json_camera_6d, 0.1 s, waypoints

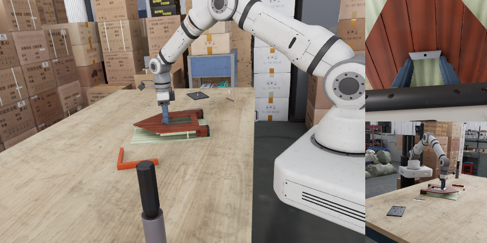R -70 -14 1132, 8 94 34, -4 -34 94, 45. Base. Camera 427, -8 -94 -34
{"arm": {"position": [-0.070, -0.014, 1.132], "rotation": [-0.996, 0.090, -0.008, -0.038, -0.342, 0.939], "gripper": 0.045}, "base": [0.000, 0.000, 0.000]}

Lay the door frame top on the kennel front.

{"arm": {"position": [-0.070, -0.014, 1.133], "rotation": [-0.995, 0.098, -0.014, -0.047, -0.338, 0.940], "gripper": 0.043}, "base": [0.000, 0.000, 0.000]}
